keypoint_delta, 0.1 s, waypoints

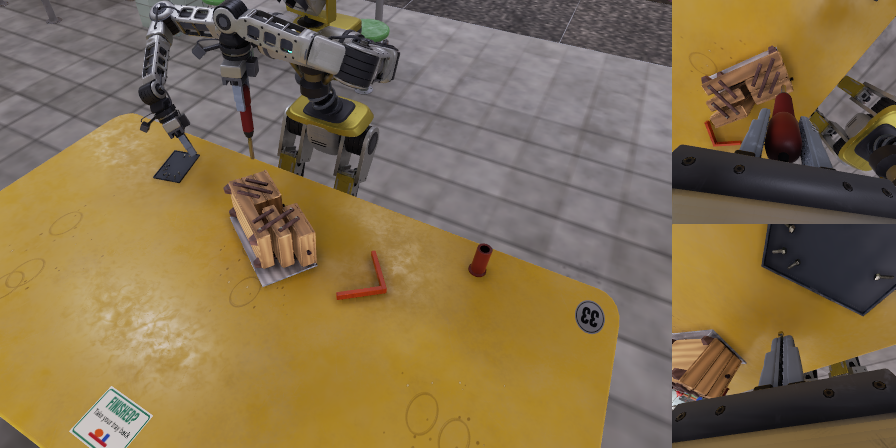R -461 923 1182, 43 87 -25, -26 39 89, 2. L -229 627 1003, -2 100 -1, 14 1 99, 34. Base. Camera 1008, 0 73 68, 100 0 0

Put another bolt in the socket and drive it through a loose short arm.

R507500498522485498518486485 L470490536497500468507500536 B500500500
